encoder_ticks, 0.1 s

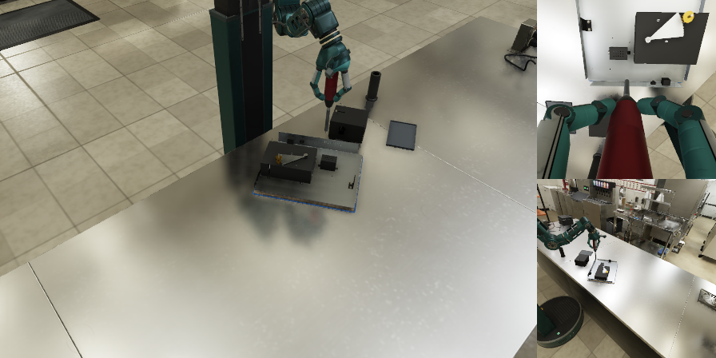R joints 27 18 108 20 -90 155, 484 -161 254, 1 1 -100, -100 -8 -1, 28, tips 0 -23 151, 19 11 152, -19 11 151. Torso joints 799. Base. Camera 1154 -1002 932, -54 48 -69, 67 74 0
2355,2252,3276,2277,1026,3814,28,0,-23,151,19,11,152,-19,11,151,799,0,0,2048

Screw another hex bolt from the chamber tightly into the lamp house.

2380,2286,3216,2242,1074,3852,14,-1,3,137,0,-12,136,5,-15,131,799,0,0,2048
